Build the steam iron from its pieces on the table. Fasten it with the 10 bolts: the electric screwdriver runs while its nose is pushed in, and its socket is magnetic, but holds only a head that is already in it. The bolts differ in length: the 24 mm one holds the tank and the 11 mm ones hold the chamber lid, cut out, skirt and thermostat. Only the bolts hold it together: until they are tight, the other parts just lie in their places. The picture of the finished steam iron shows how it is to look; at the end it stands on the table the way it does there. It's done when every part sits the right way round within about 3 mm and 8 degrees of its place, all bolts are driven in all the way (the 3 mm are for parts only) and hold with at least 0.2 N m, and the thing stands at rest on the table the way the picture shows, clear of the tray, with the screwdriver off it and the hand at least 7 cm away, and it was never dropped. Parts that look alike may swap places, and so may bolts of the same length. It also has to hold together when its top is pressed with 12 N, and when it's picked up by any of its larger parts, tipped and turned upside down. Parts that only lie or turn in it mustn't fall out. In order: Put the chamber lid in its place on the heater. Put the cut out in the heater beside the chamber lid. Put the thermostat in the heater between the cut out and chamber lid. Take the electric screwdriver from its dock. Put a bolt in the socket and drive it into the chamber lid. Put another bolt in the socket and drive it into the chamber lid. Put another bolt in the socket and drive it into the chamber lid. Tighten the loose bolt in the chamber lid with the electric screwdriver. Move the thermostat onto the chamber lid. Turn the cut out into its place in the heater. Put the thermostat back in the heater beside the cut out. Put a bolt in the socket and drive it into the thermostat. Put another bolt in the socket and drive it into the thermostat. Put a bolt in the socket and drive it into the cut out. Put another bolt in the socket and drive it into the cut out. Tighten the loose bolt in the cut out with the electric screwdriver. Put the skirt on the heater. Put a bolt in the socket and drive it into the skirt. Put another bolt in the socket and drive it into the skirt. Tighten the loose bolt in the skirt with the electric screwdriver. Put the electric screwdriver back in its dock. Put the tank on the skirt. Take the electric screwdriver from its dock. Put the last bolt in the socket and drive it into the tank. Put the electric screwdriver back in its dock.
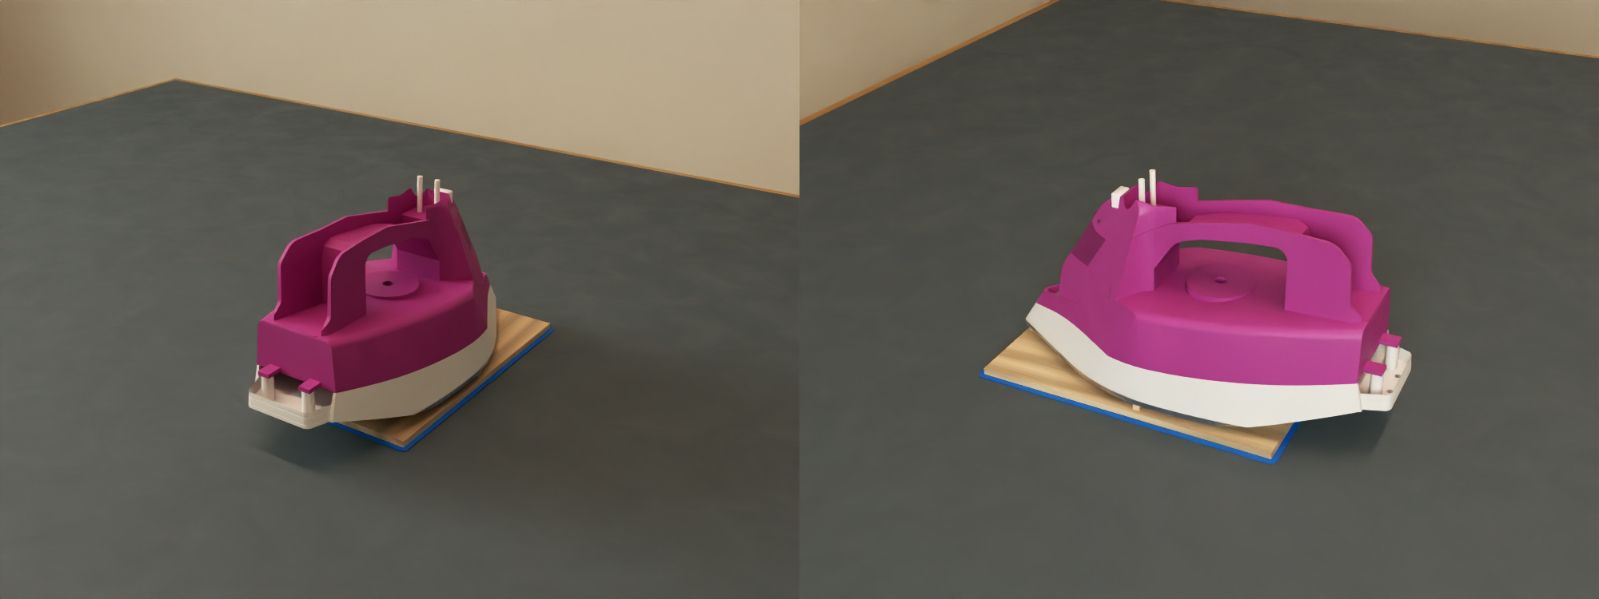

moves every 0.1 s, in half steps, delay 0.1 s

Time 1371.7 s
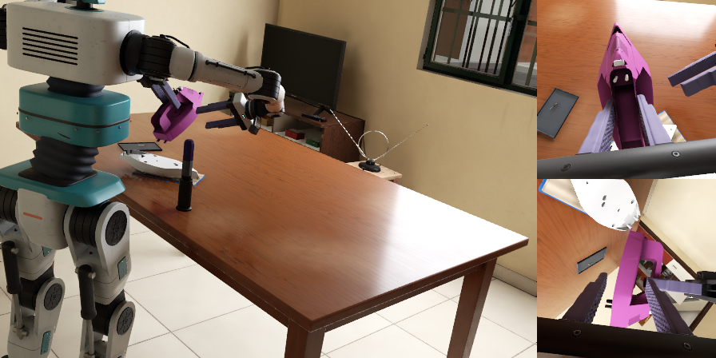C519 R462632777412536531453424455063e508581686 L434628785544577546579491440036e338547775

R535522443485494463500 L481520484494522546500e542470484
R535522439483494460500 L481520482492526545500
R533520441485494463500 L482522480490530543500
R526514452487494469500 L482524478487534539500
R519508469492496479500 L486522477485538535500
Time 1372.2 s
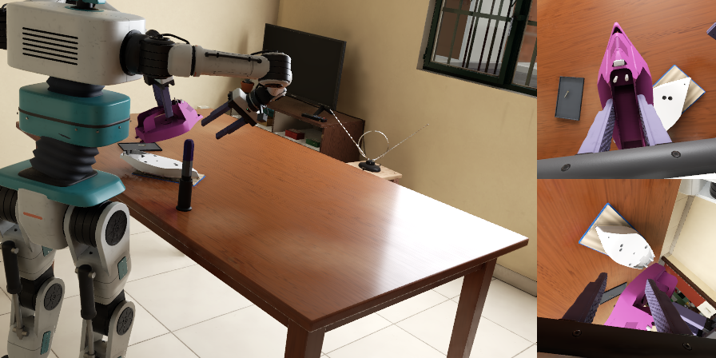C519 R471637761429567521431439461063e514567677 L429634781517593532560516422036e348542771

R511504485495498490500 L488522475483544531500
L490522473482552527500
R500500498 L494522471480558520500
L498520472481558514500
L500520474483552509500
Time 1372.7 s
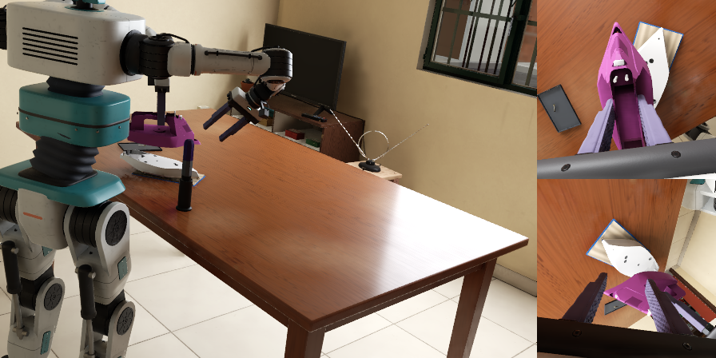C519 R473638758433573518427442463063e514564675 L426640774501599510514510401036e354549771

L502520478488546505500
L502522482490538501500
L501524486492526501500
L501522492496514500500
L502514498500506500500
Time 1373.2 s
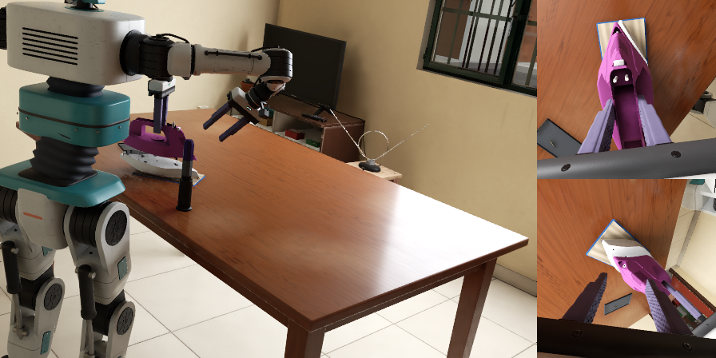C519 R473638758433572518427442463063e514564675 L426646769499600500479499402036e355556772

L500508500500502500500
L500502500
hold
hold
hold
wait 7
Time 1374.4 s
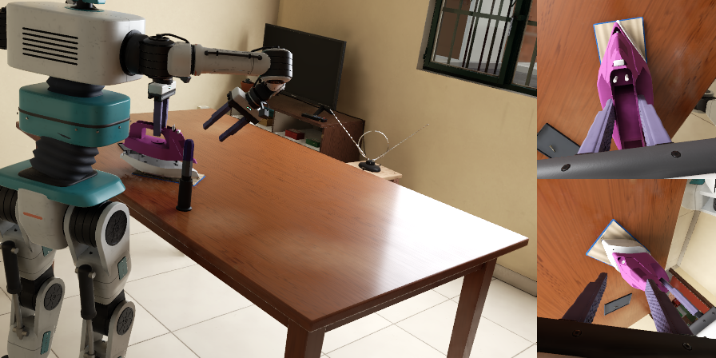C519 R473638758433572518427442463063e514564675 L426648769500600499477499403036e355557772

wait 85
L500500500
L502504498
L502506496500502500500
L502506496
L502504498
hold
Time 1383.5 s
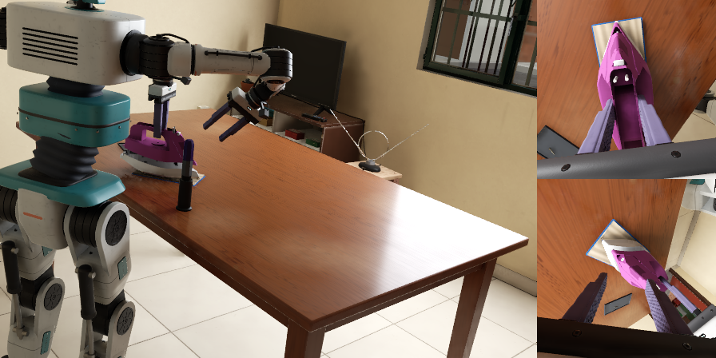C519 R473638758433572518427442463063e514564675 L427649768499600499476499403036e356558772

hold
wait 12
L500502500
L500504500
L500504500
L500502500
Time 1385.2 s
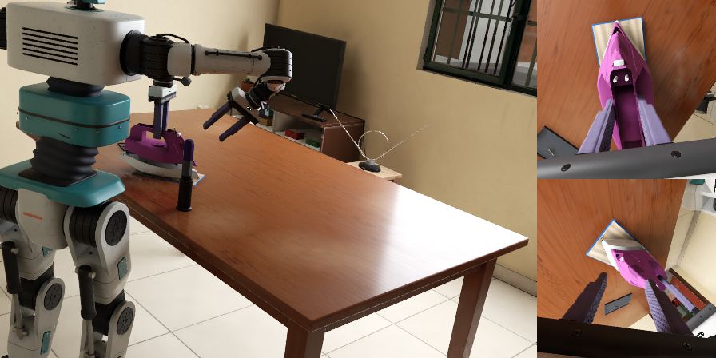C519 R473638758433572518427442463063e514564675 L427650768499600499476499403036e356559772

L500502498
L500502498
L498504500
hold
hold
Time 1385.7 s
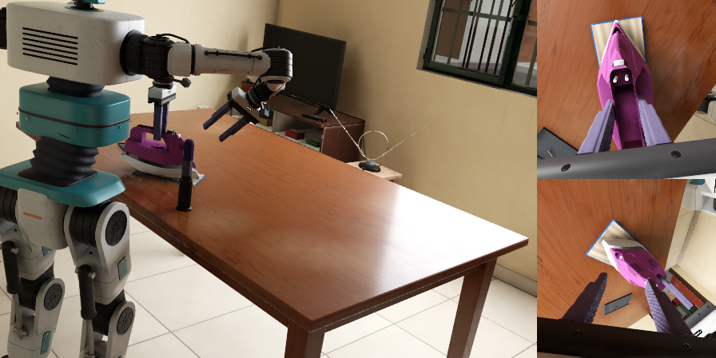C519 R473638758433572518427442463063e514564675 L427652768500600499476499403036e356559772

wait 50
L500500500
L500504500
L500508500
L500510498
L501510494
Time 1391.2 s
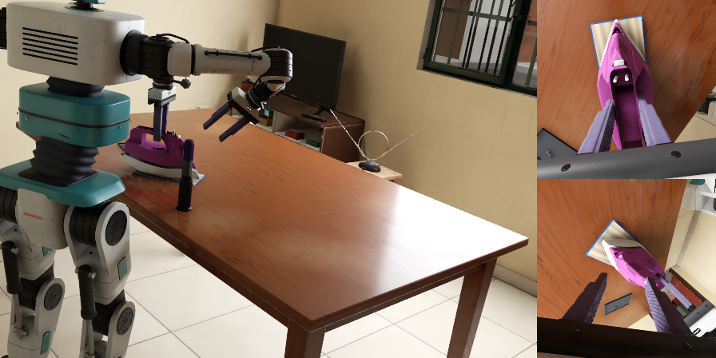C519 R473638758433572518427442463063e514564675 L427653768500600499476499403036e356560772

L501508492
L503504490
L506504495
L508504501
L507504507498502500500
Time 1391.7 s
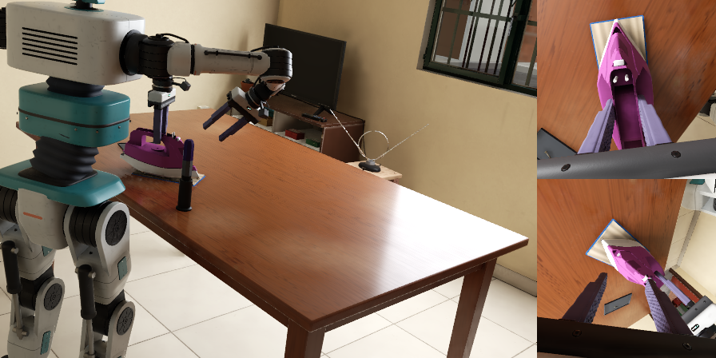C519 R473638758433572518427442463063e514564675 L427654768500600501477500403036e357561771

L505506510
L501508512
L495508510
L492506505
L490506501
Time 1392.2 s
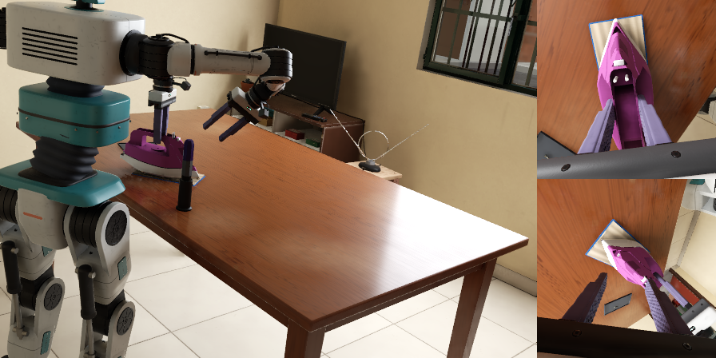C519 R473638758433572518427442463063e514564675 L427654769500600498475498403036e356562772

L490506497
L493506491
L497504490
L503504490
L505504494
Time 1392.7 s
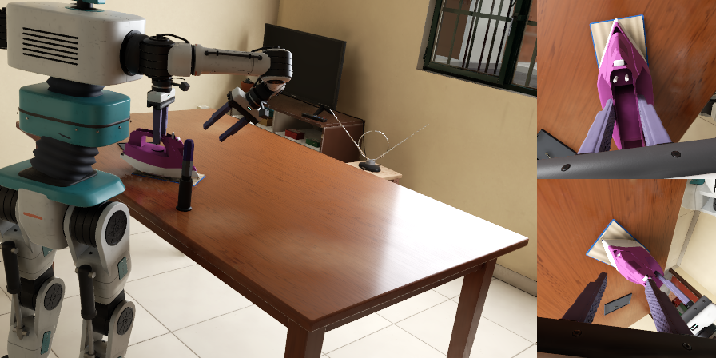C519 R473638758433572518427442463063e514564675 L427655768501600501476501403036e356561772

L504504496
L500506500
L496510502
L492512503
L490516501
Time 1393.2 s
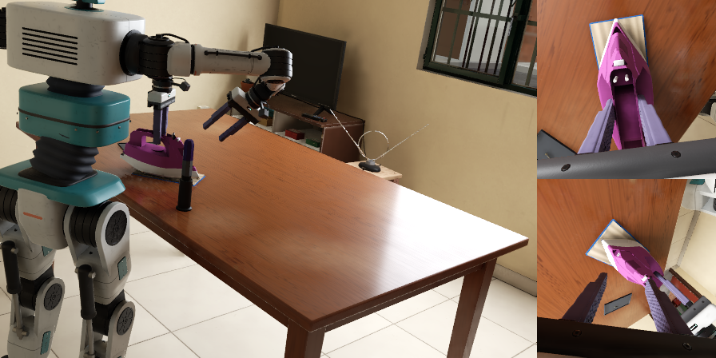C519 R473638758433572518427442463063e514564675 L427655768500600500476500403036e356561772

L488520501
L488524499
L486526497
L486528497
L486528503
L487528507
hold
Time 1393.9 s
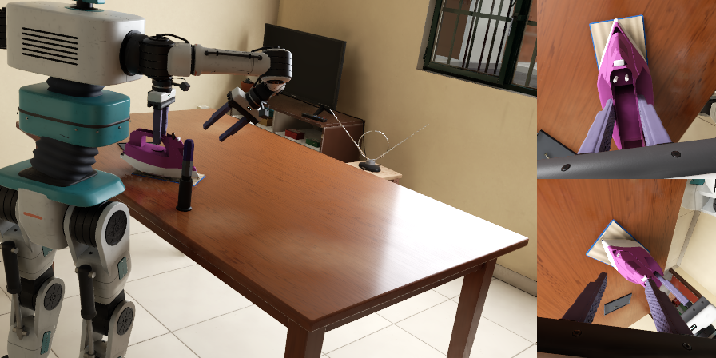C519 R473638758433572518427442462063e514564675 L427655768500600499476500403036e356562772

L486526503
L488522501
L490518501
L494510499
L498506500
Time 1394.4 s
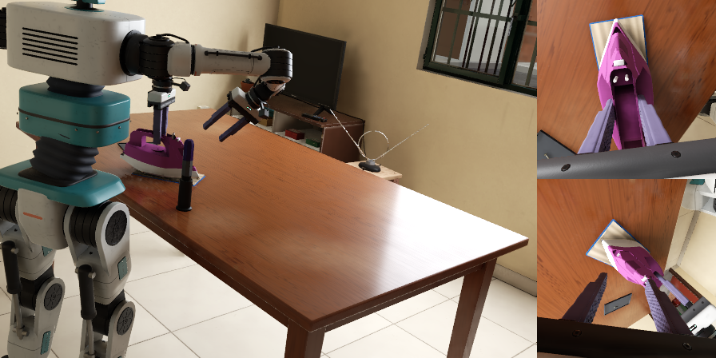C519 R473638758433572518427442462063e514564675 L427655768500600499476500403036e356562772

L498504500
hold
hold
hold
hold
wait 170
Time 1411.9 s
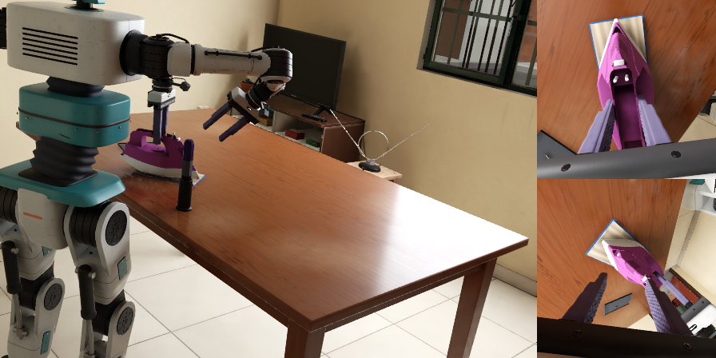C519 R473638758433572518427442463063e514564675 L427655768500600499476500403036e356562772

L500504500500500502515
L500504500500500502503
L498504500502500502527
hold
hold
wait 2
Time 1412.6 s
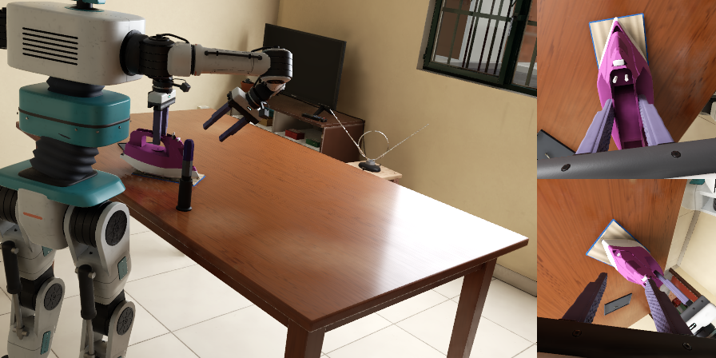C519 R473638758433572518427442463063e514564675 L427655768499600500476500403049e357562772

hold
hold
L500496500
L500490500
L500476500
L500458500500500500504
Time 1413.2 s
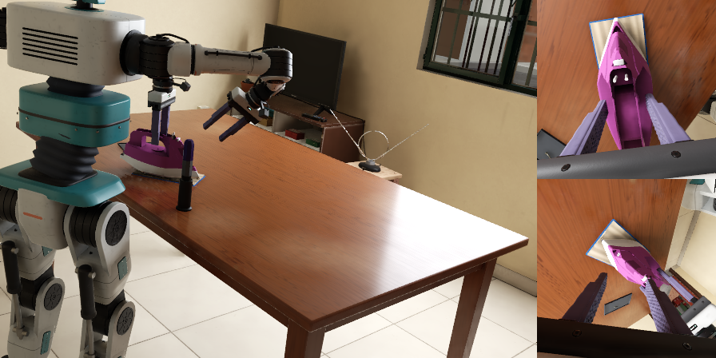C519 R473638758433572518427442463063e514564675 L427654768499600500476500403063e357561772

L500452500e492468499
L498460500
L498476500
L500490500498500500497
hold
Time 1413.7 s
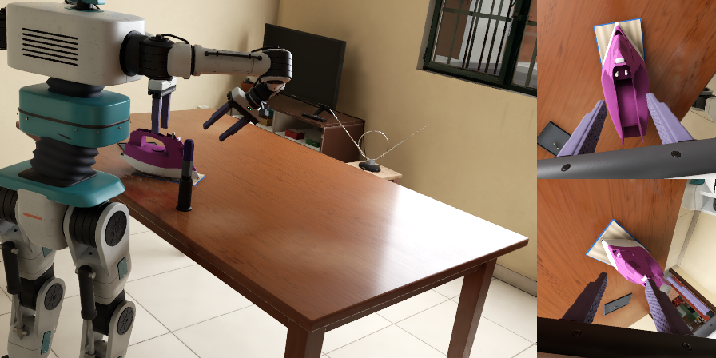C519 R473638758433572518427442463063e514565675 L426644768499600500476500403067e355555772

hold
L500500500500500500507
hold
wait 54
L492498503
L481494506
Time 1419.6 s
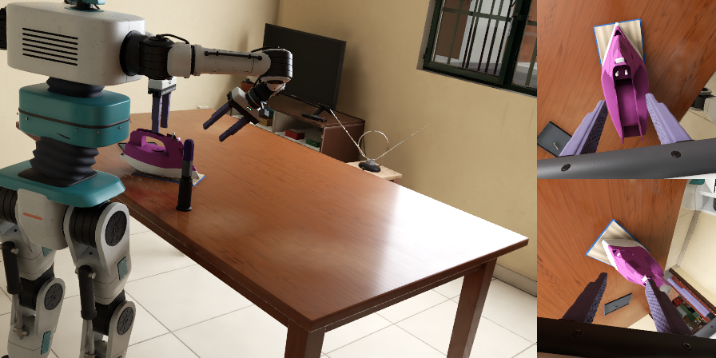C519 R473638758433572518427442463063e514565675 L426644768499600499476499403064e355555772

L463490513
L442484517
L428480524500502500500
L421476527
L415474531
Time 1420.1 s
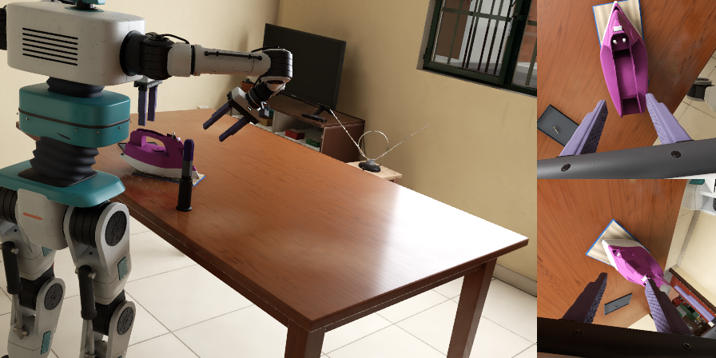C519 R473638758433572518427442463063e514565675 L412640773500600500475500403064e343552775

L411474532500502502500e413478503
L411476530
L415476529
L415478527498502502500
L417476527
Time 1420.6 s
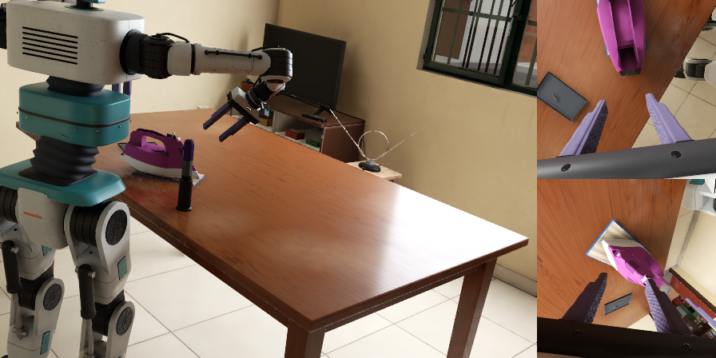C519 R473638758433572517428442463063e514564675 L389633782500600500474500403064e319547775

L424478526
L432480520
L451486514500502502500e459492482
L471492508
L488496505
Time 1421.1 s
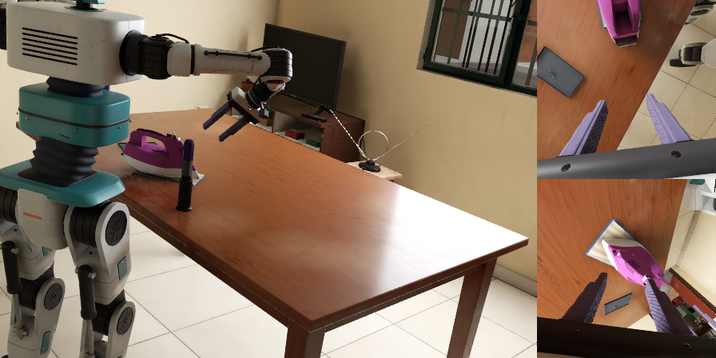C519 R473638758433572518427442463063e514565675 L371628787500600499472499404064e300546771

hold
hold
hold
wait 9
B500500499
R502500498 L504500500 B500500493
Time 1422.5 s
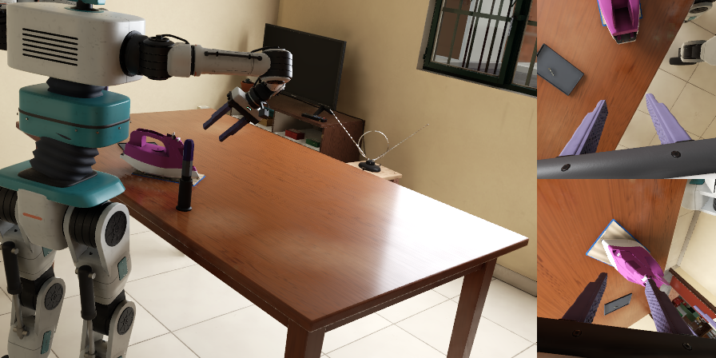C519 R473638758433572518427442463063e514565675 L370628788499600499472499404064e299546770

R511500489500504500500 L514500501500502500500 B500500483
R522500478500508500500 L528500500500506500500 B500500470
R529500468500508500500 L538500499500510500500 B500500459
R529500464500510500500 L542500498500510500500 B500500449
R525500466500510500500 L541500495500510500500 B500500441
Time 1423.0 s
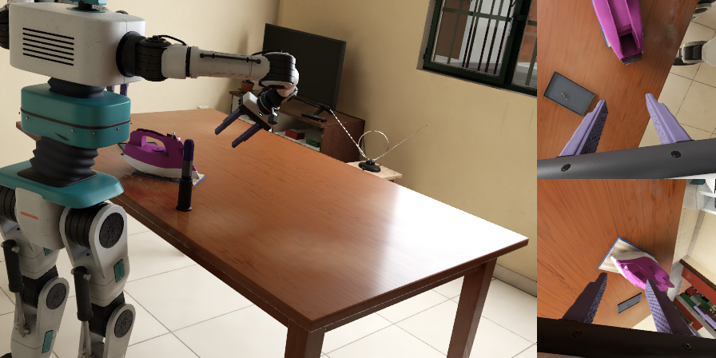C519 R486638742437573528422443474063e515565657 L389628787499600499458499409064e313546778

R521500468500508500500 L535500493502508500500 B500500434
R517500469500506500500 L529500492502508500500 B500500429
R510500475500506500500 L525500494500506498500 B500500425
R508500481 L519500494500504498500 B500500423
R503500486500502500500 L510500495 B500500423
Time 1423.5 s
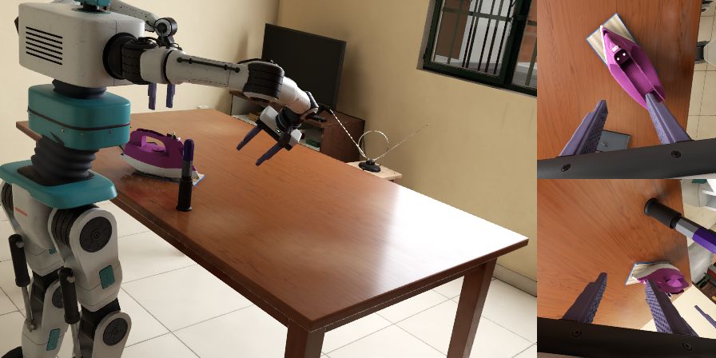C519 R505638702450573547418443502063e506565612 L429628777499600500430499428064e353546790

L504500498500502500500 B500500425
R500500502 L498500502 B500500428
R499500512500498500500 L492500505500498500500 B500500434
R498500520500496502500 L487500511500496500500 B500500442
R498500526500494502500 L483498517500494498500 B500500451
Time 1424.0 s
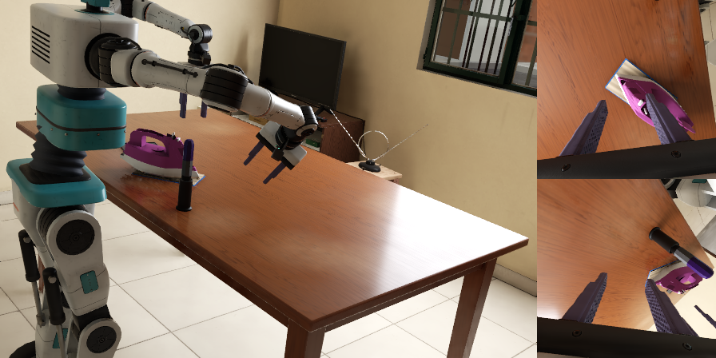C519 R510638667464573559421443523063e485565578 L456628759499600500414499450064e388546792

R499500532500492500500 L476500520500492498500 B500500461
R499500538500492498500 L472500524500492500500 B500500472
R500500542498490500500 L472500526500492500500 B500500483
R502500546498490500500 L470500527500490500500
R500500544500490500500 L472500528500490500500e467496515
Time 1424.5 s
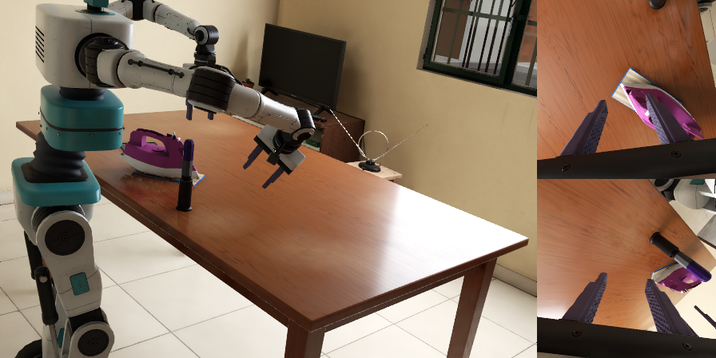C519 R510638662466573560423442526063e479565572 L460628756500600500412500453064e398547793

R499500534 L476500520500492500500
R500500518500496500500 L487500511
R499500506
L498500500500500502500
L498500500
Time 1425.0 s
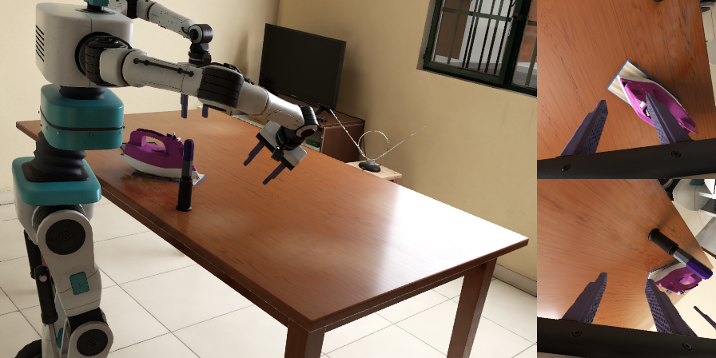C519 R510638668463573558421442522063e483565579 L456628760500600500414500449064e392546796

R500500500
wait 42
L500500500500500500503
R496498502500496498500 L495502506498496502500
R490496505501492494500 L489508513498492504492
R475492512503482488500 L478518526495484508500
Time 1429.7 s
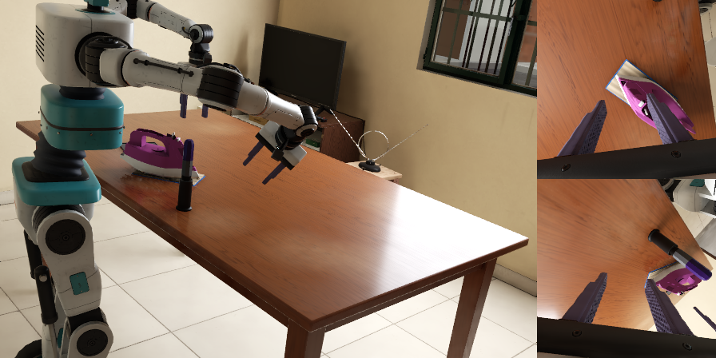C519 R509638669463573557420443521063e483565579 L455628761498600499415498447067e392547796

R458490520506470482500 L466526541491474513483
R445486527506460476500 L459532553488466517500
R437484531506454472500 L457534560490464519492
R433482530509450471500 L452536564492464519500
R429480532509446471500 L450538566492462519492
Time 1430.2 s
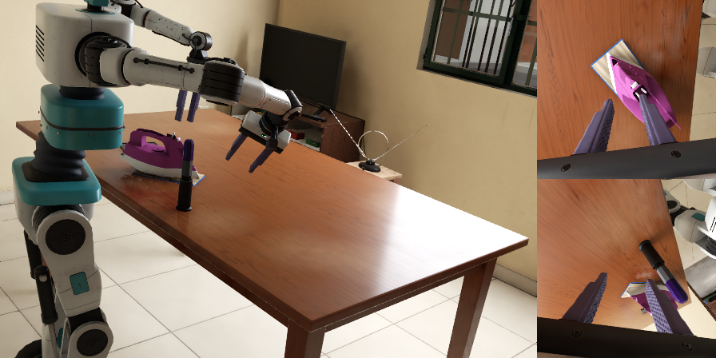C519 R496634675461578548409461489063e484562580 L445636774485598489434482427042e385552800

R429480532508446473500 L448542568494464520500e473518508
R431484530508448477500 L450544570498466518493
R435486527510448479500e513482533 L454540568501470514500
R437486527510446477500 L454538564503474512493
R440488525508450479500 L454538568505476508500
